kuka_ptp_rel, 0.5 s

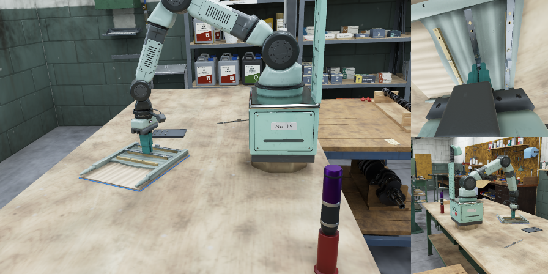R joints 2 56 6 104 -15 21 36, 470 -11 802, 0 -1 -100, -35 -94 1, 7. Camera 81 1213 1284, 13 -93 -33, -99 -12 -5

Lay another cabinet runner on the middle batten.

PTP_REL {A1 0.28, A2 0.45, A3 0.08, A4 -0.84, A5 0.02, A6 0.40, A7 -0.33}
GRIP(4.8)
